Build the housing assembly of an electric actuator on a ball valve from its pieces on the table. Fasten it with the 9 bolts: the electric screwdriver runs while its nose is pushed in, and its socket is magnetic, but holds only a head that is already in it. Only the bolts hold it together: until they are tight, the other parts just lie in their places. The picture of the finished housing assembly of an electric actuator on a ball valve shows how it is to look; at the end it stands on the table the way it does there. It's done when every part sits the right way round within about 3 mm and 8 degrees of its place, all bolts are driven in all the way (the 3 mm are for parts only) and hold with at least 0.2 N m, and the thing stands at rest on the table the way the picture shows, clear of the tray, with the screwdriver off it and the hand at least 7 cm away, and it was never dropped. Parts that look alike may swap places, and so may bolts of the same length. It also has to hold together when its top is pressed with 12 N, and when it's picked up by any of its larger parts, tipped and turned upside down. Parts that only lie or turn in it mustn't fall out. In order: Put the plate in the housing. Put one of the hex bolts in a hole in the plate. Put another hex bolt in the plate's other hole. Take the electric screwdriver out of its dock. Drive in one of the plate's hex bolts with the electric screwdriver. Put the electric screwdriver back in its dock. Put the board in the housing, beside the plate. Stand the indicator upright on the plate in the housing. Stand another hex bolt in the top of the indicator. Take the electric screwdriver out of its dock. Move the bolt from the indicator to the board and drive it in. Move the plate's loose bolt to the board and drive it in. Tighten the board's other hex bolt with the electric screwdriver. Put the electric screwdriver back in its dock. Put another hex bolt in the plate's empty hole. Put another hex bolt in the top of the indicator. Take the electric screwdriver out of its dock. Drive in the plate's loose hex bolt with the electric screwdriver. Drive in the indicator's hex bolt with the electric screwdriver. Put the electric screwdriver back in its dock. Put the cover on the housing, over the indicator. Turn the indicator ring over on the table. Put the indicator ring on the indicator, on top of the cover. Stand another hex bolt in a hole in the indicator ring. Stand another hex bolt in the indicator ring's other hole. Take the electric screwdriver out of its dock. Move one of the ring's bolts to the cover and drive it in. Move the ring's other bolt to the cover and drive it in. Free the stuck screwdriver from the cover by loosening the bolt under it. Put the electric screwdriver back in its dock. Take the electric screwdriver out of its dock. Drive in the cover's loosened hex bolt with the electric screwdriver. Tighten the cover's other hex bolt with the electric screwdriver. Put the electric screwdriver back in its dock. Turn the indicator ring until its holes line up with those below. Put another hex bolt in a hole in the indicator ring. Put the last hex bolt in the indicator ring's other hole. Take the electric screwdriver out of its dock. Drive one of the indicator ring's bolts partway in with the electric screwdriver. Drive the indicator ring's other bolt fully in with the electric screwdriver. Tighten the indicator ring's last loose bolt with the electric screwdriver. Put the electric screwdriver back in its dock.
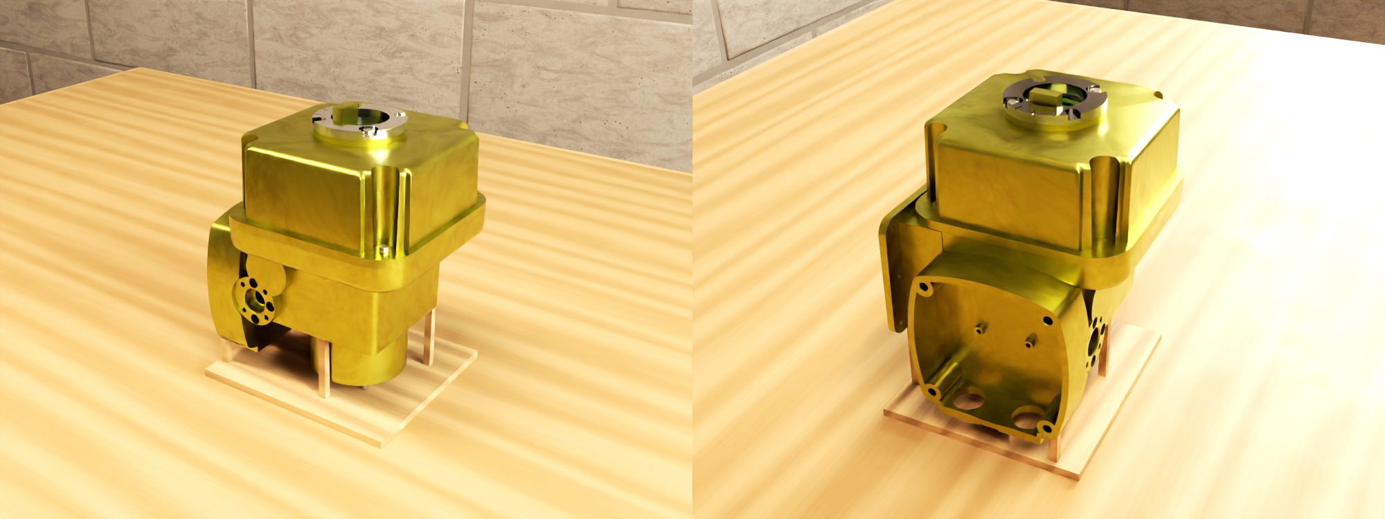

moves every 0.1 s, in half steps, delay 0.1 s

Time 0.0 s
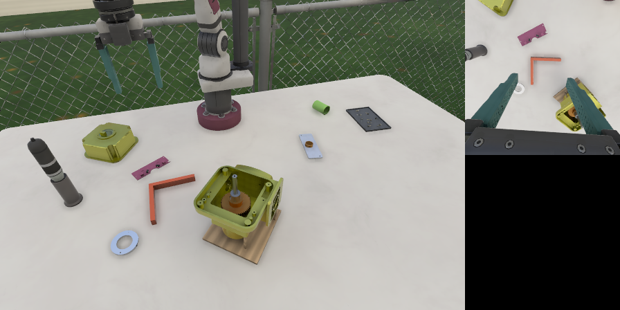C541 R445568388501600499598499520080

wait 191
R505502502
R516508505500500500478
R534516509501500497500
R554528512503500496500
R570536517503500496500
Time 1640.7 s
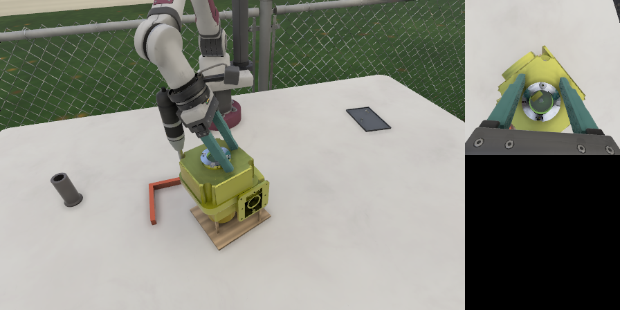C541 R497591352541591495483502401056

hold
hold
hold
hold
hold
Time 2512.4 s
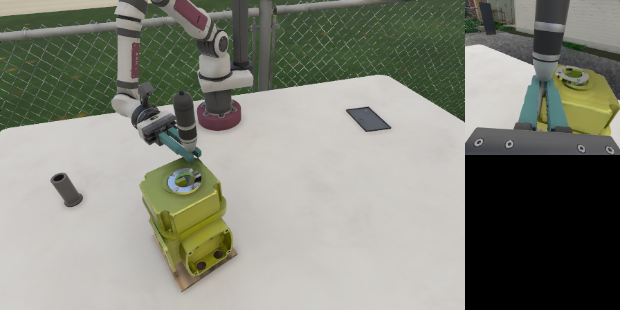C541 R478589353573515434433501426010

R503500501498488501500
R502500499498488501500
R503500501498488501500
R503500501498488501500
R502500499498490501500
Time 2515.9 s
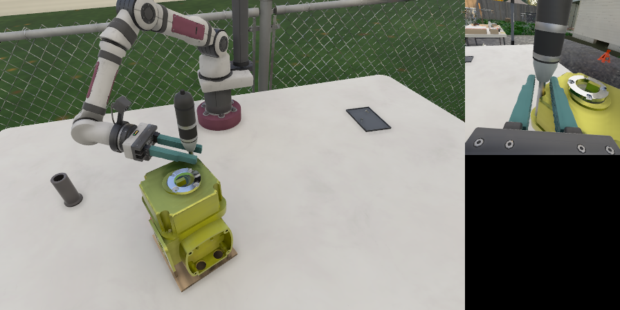C541 R479589354596515476476500403017

hold
hold
hold
hold
hold
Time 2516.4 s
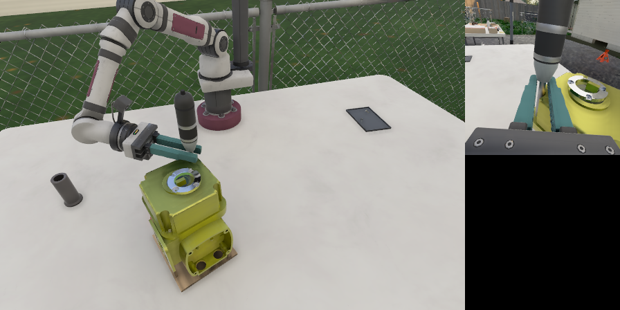C541 R479589354596515476476500403017

hold
hold
hold
hold
hold
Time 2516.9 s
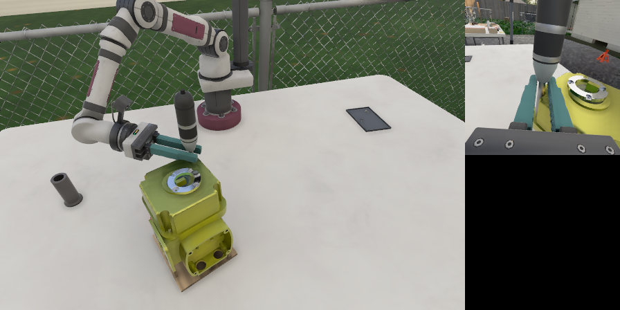C541 R479589354596515476476500403017

hold
hold
hold
hold
hold
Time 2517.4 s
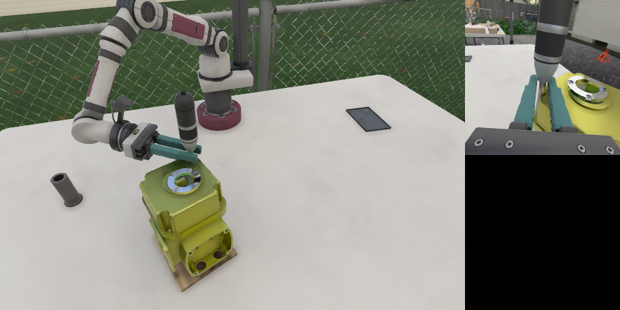C541 R479589354596515476476500403017

hold
hold
hold
hold
hold
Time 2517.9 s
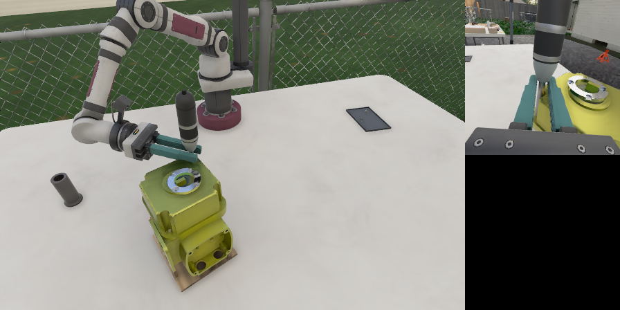C541 R479589354596515476476500403017

hold
hold
hold
hold
hold
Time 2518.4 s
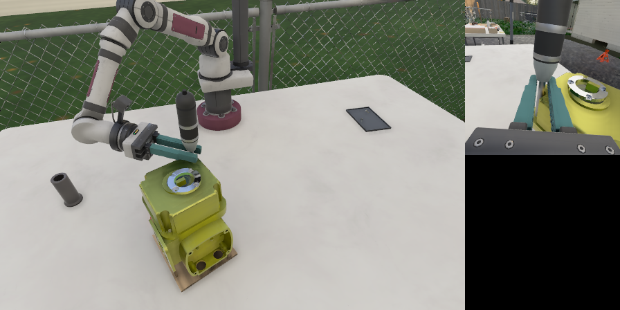C541 R479589354596515476476500403017

hold
hold
hold
hold
hold
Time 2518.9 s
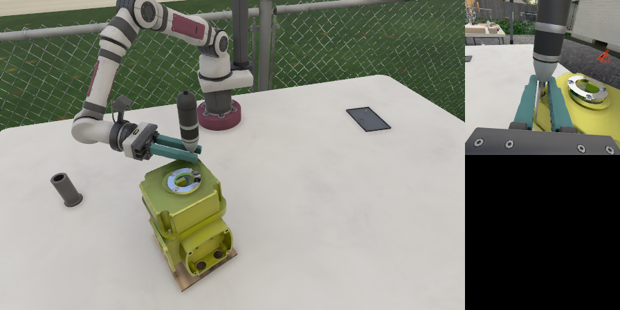C541 R479589354596515476476500403017

hold
hold
hold
hold
hold
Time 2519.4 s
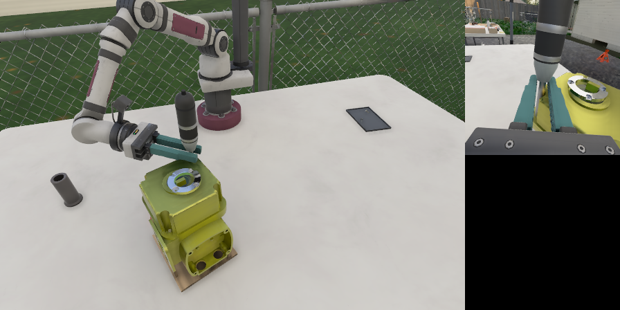C541 R479589354596515476476500403017

hold
hold
hold
hold
hold
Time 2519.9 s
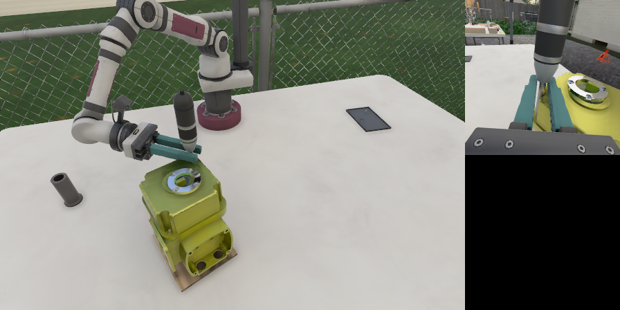C541 R479589354596515476476500403017

hold
hold
hold
hold
hold
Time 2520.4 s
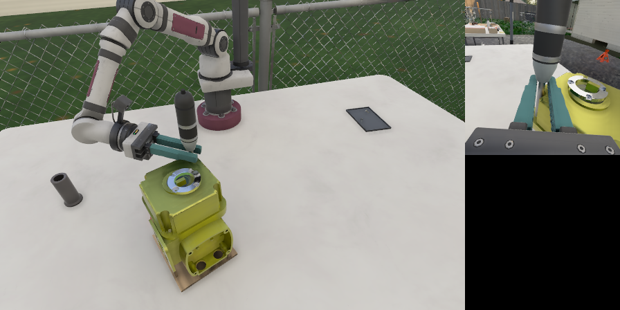C541 R479589354596515476476500403017

hold
hold
hold
hold
hold
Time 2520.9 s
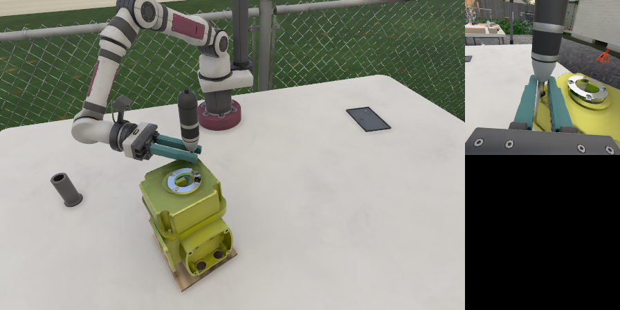C541 R479589354596515476476500403017

hold
hold
hold
hold
hold
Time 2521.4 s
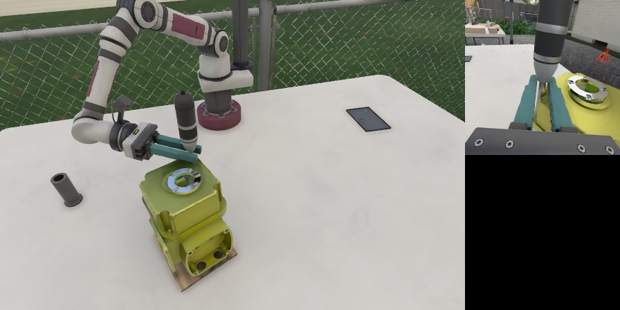C541 R479589354596515476476500403017

hold
hold
hold
hold
hold
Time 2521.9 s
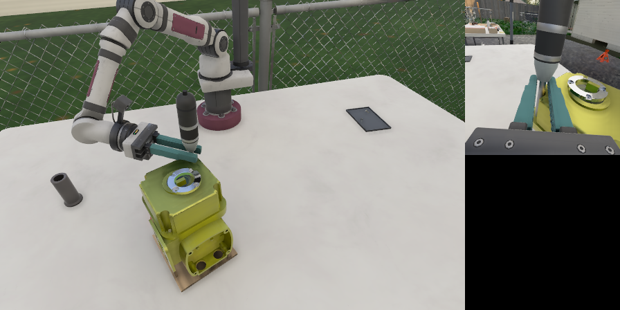C541 R479589354596515476476500403017

hold
hold
hold
hold
hold
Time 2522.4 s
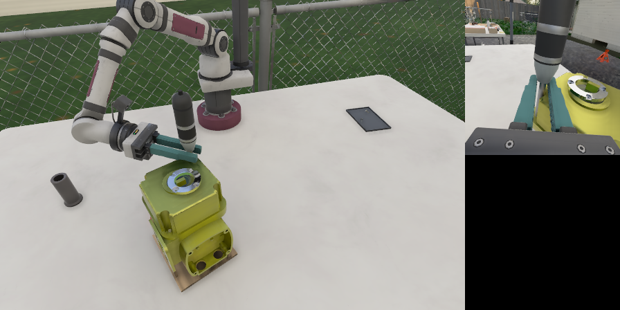C541 R479589354596515476476500403017

hold
hold
hold
hold
hold
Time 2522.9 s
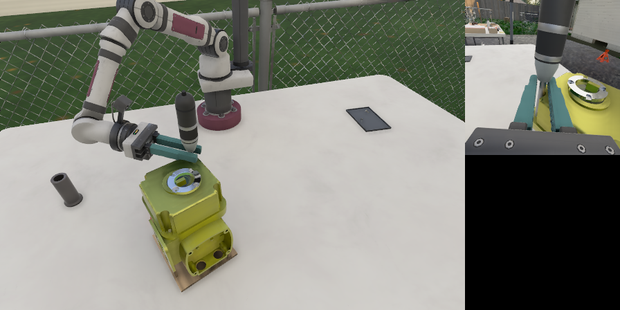C541 R479589354596515476476500403017

hold
hold
hold
hold
hold
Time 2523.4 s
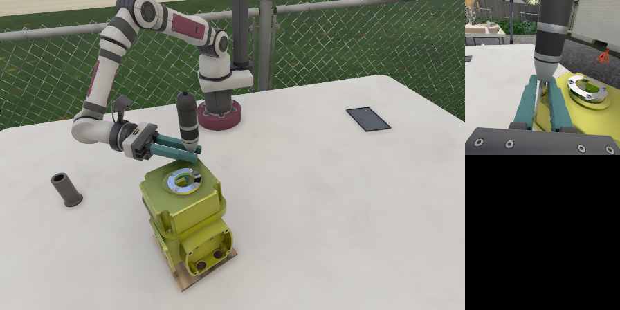C541 R479589354596515476476500403017

hold
hold
hold
hold
hold
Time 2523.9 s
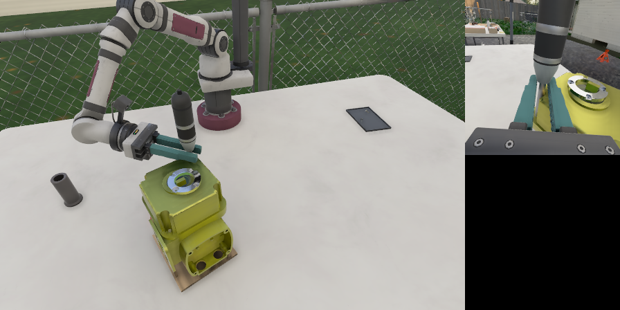C541 R479589354596515476476500403017

hold
hold
hold
hold
hold
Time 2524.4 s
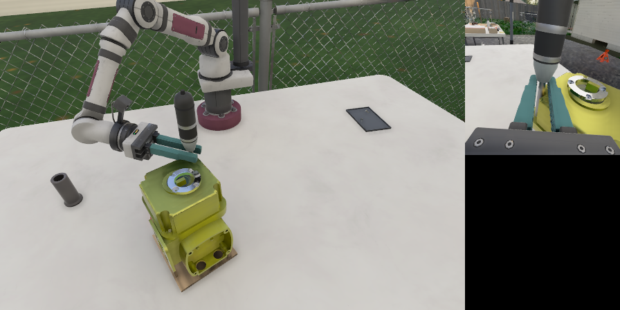C541 R479589354596515476476500403017

hold
hold
hold
hold
hold
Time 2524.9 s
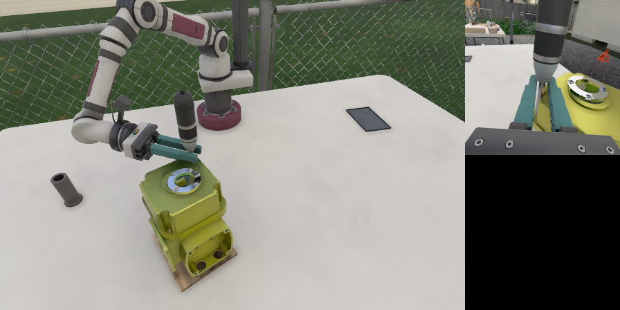C541 R479589354596515476476500403017

hold
hold
hold
hold
hold
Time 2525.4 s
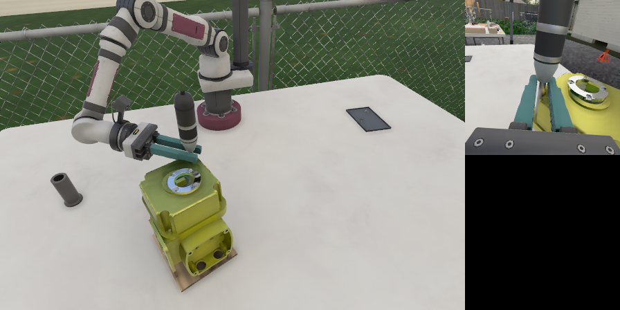C541 R479589354596515476476500403017

hold
hold
hold
hold
hold
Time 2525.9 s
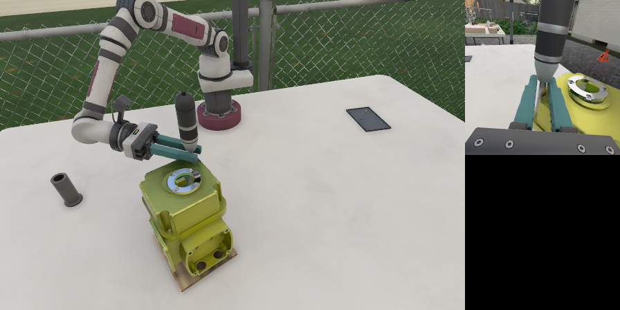C541 R479589354596515476476500403017

hold
hold
hold
hold
hold
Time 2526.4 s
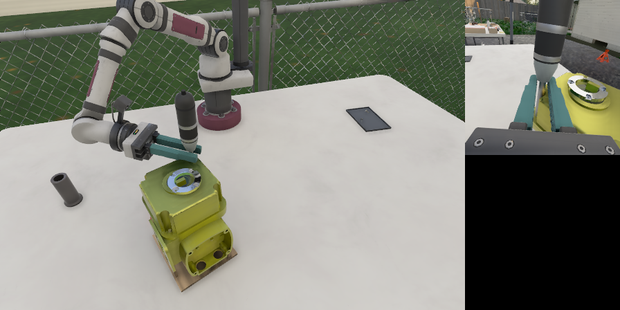C541 R479589354596515476476500403017

hold
hold
hold
hold
hold
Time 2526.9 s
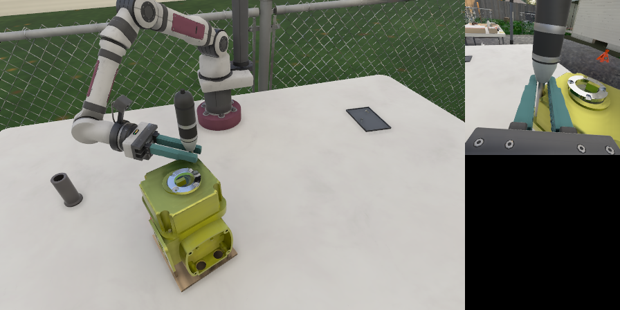C541 R479589354596515476476500403017

hold
hold
hold
hold
hold
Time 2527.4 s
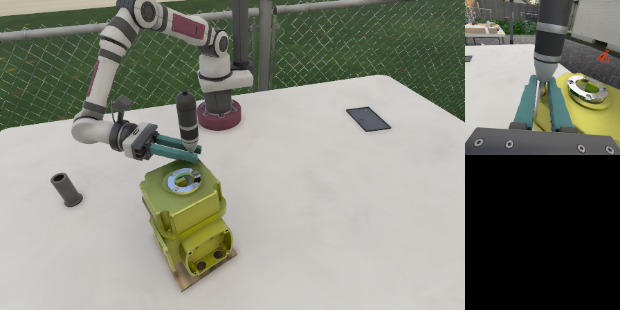C541 R479589354596515476476500403017

hold
hold
hold
hold
hold
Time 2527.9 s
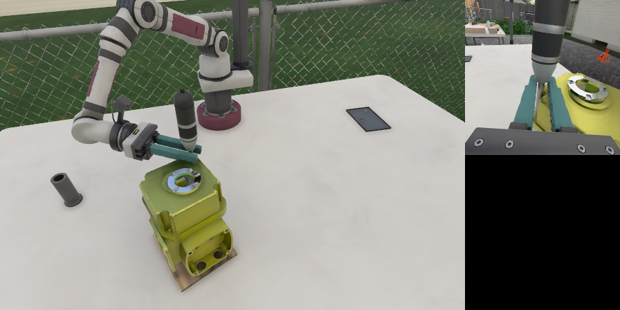C541 R479589354596515476476500403017

hold
hold
hold
hold
hold
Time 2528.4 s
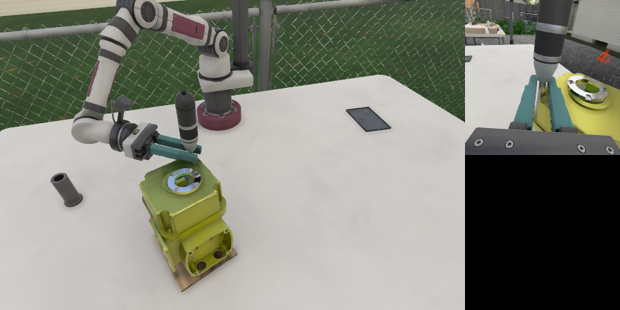C541 R479589354596515476476500403017

hold
hold
hold
hold
hold
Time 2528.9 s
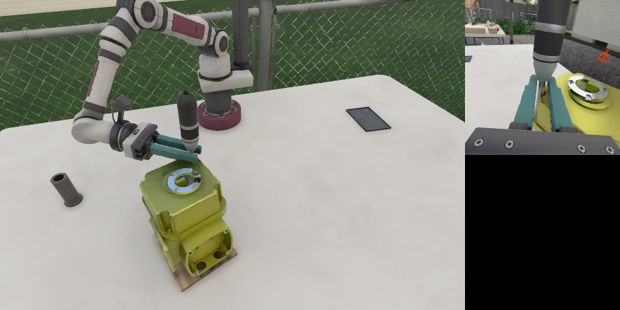C541 R479589354596515476476500403017

hold
hold
hold
hold
hold
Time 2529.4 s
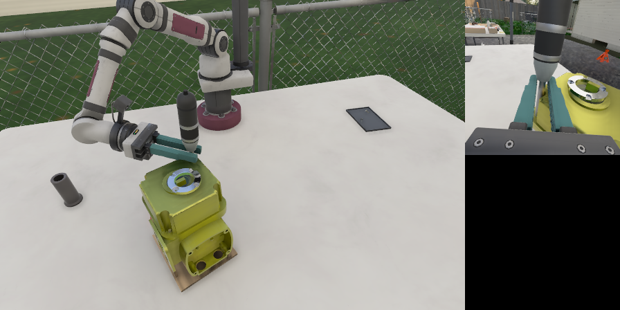C541 R479589354596515476476500403017

hold
hold
hold
hold
hold
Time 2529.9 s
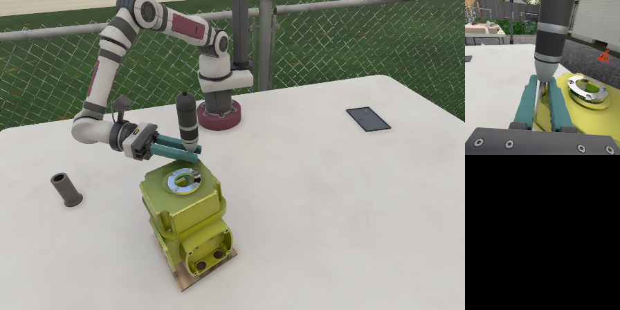C541 R479589354596515476476500403017

hold
hold
hold
hold
R499500498500504500500
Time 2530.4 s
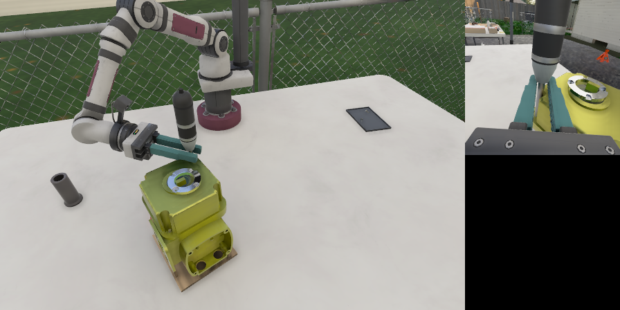C541 R479589354596515476476500403017

R500502496500516500500
R500502496500528500500
R497500495500534500500
R495500496500534500500
R498500496500534500500
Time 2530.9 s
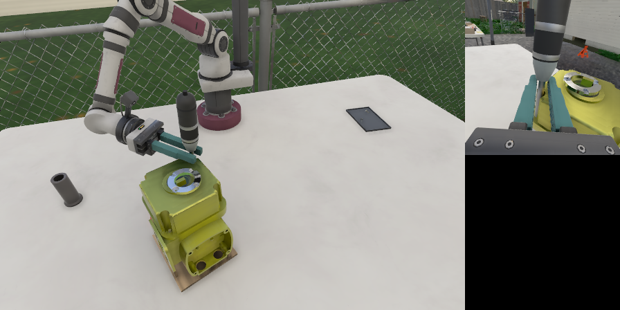C541 R479589353588514454454500411017

R498500496500534500500
R495500496500534500500
R495502496500534500500
R496502497501534502500
R496500497501534502500
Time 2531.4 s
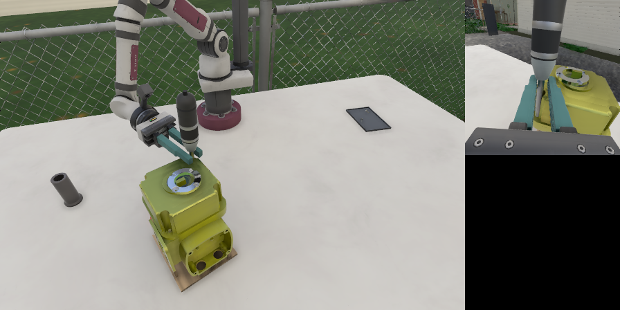C541 R478590352569515429428500431017

R496500497500534500500
R496502497500534500500
R495500498500534500500
R495500498500534500500
R495500498500534500500
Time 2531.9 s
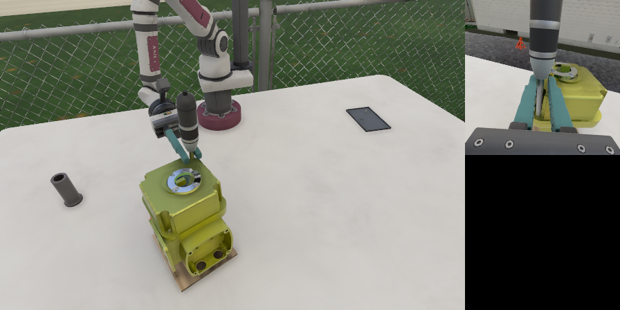C541 R476590352543515411410500456017

R497500499502530499500
R498500501500518500500
hold
hold
hold
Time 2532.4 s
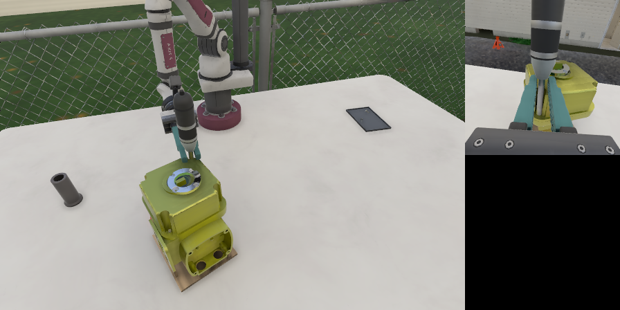C541 R476590352530515406405500470017

hold
hold
hold
hold
hold
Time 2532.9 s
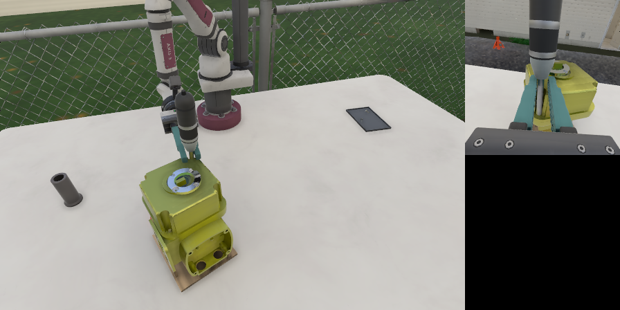C541 R476590352530515406405500469017

hold
hold
R502500499
R503498501500500500483
R503498501
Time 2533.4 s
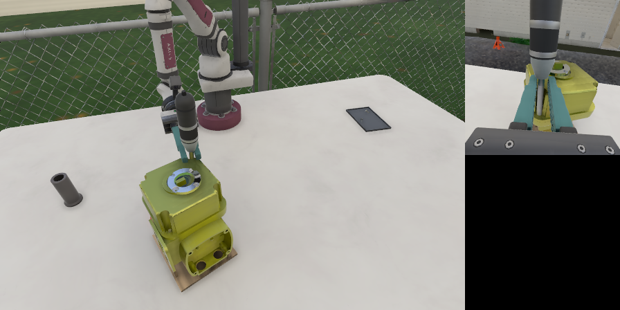C541 R476590352530515406405500469017

hold
hold
hold
hold
hold
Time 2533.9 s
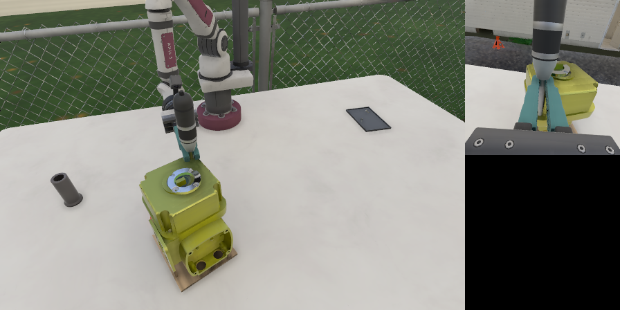C541 R476589352530515406405499469010

hold
hold
hold
hold
hold
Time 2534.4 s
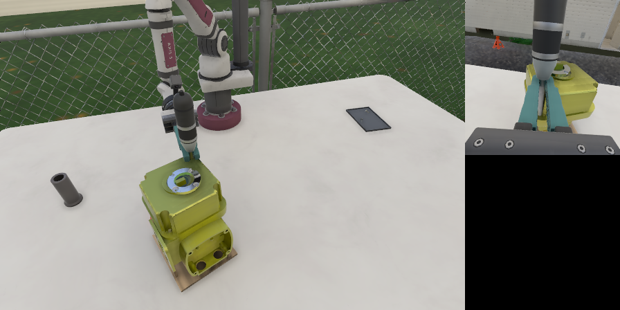C541 R476589352530515406405499469009

R502500499501498497500
R503500501502490499500
R504500500500482500500
R504500500499480498500
R504500500499480498500
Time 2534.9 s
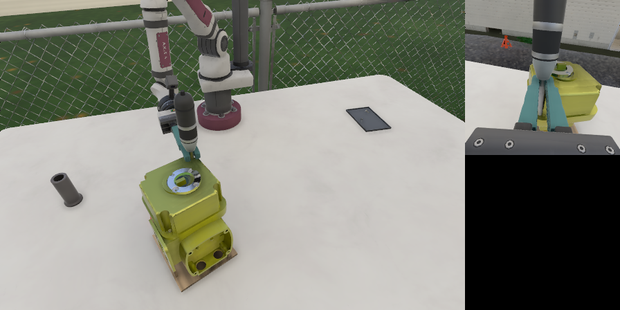C541 R477589352540515410409500459010

R503500501499482498500
R503500501500482500500
R504500500500480500500
R504500500500480500500
R505500502499482498500
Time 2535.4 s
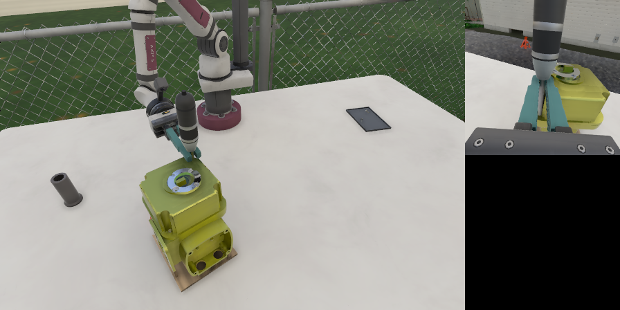C541 R477589353556516418417500444010

R505500502499482498500
R505500502499480498500
R505500502499480498500
R504500500500480500500
R505500502502480499500
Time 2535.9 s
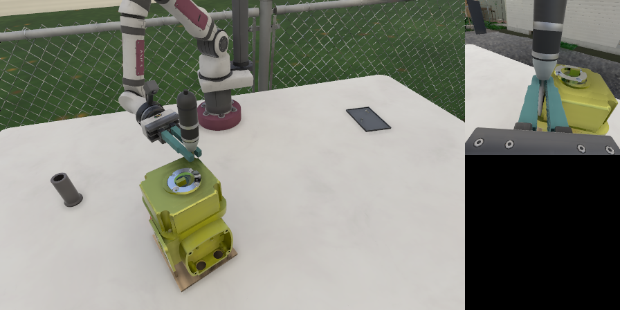C541 R478589353569515430429500430009

R505500502501480497500
R505500502499482498500
R505502502500482500500
R504502500500480500500
R504500500499480498500
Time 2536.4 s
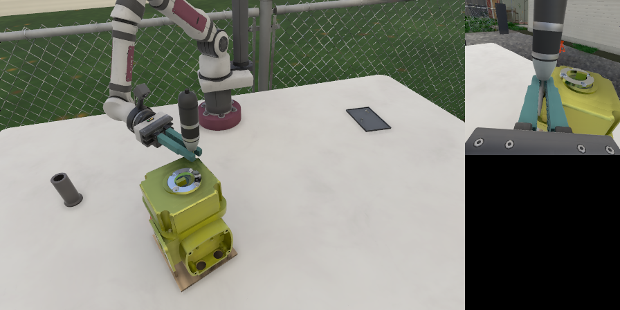C541 R479589354581515443443500418010

R504500500499480498500
R504500500500482500500
R504500503500482500500
R504500503499482498500
R504500503499480498500
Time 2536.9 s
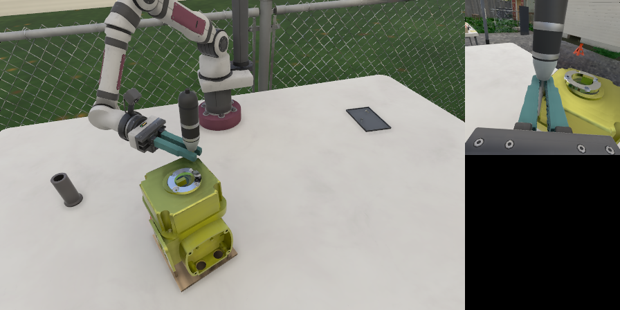C541 R479589354590515459458501409010

R505500502500480500500
R505500502500480500500
R505500502497480499500
R504500503497486499500
R503500501499492498500
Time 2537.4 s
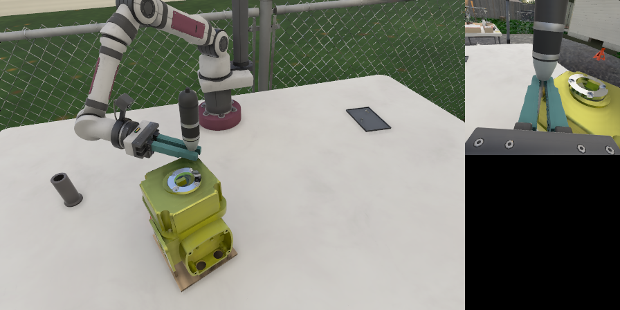C541 R479589355595516475474500403009

hold
hold
hold
hold
hold
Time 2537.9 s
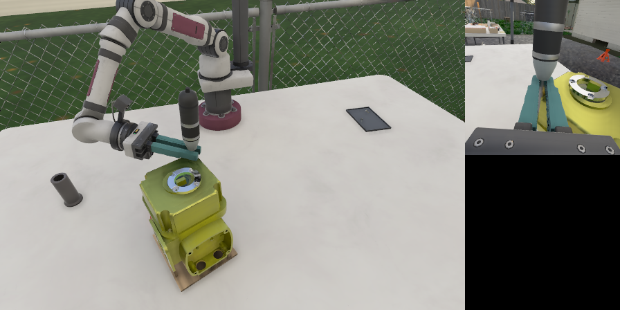C541 R479589355596515476476501403009

hold
hold
hold
R504500500500500500514
R504500500500500500507
